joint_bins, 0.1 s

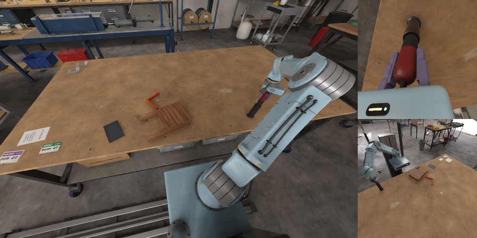R joints 63 45 28 75 -44 83 -12, 459 -436 175, -6 6 -100, 71 70 0, 31. Torso joints 456. Base. Camera 13 170 676, 60 -12 -79, -20 -98 0

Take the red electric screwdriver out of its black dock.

128 128 128 128 128 128 128 0 128 128 128 128
